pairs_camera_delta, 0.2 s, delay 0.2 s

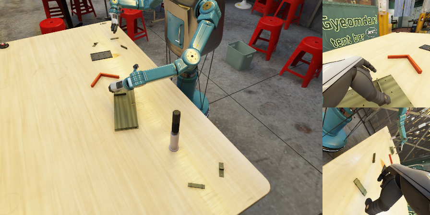R -386 -601 1695, -35 75 56, 34 66 -67, 35, tips 16 10 118, 16 76 108, 6 44 75. L -235 -100 1182, -10 18 98, 98 -12 12, 52, tips 16 -1 125, 15 -93 126, 6 -43 74. Base. Camera 833, 1 -71 -71

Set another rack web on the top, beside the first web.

R: position x=+0 y=+18 z=+18 rotation rx=+0.1 ry=+0.3 rz=+0.4 grip=-20 thumb thumb_x=+1 thumb_y=+17 thumb_z=-12 index index_x=+2 index_y=-9 index_z=-1 middle middle_x=+0 middle_y=+0 middle_z=-1 | L: position x=+0 y=+0 z=+0 grip=+1 thumb thumb_x=+0 thumb_y=+0 thumb_z=+0 index index_x=+0 index_y=+0 index_z=+0 middle middle_x=+0 middle_y=+0 middle_z=+0 | base forward=+0 left=+0 turn_left=+0.0
